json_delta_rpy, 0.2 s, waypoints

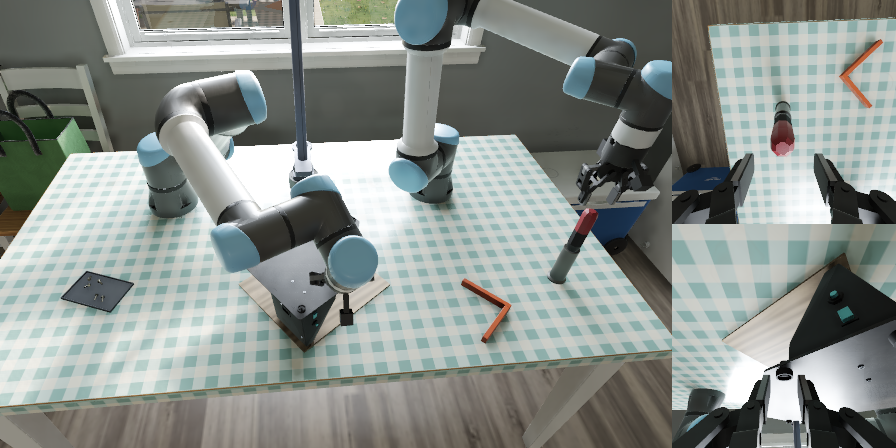R 567 61 927, -56 -2 -83, 1 -100 2, 28. L 469 662 1040, -1 -1 -100, -4 -100 1, 60. Camera 1165 -8 1638, -74 7 -67, 9 100 1

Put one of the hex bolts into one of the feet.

{"right": {"position": {"x": 0.0, "y": 0.0, "z": 11.0}, "rotation": {"roll": 0.1, "pitch": 0.1, "yaw": 0.0}}, "left": {"position": {"x": 0.2, "y": -0.2, "z": 0.0}, "rotation": {"roll": 0.6, "pitch": 0.1, "yaw": -0.5}}}
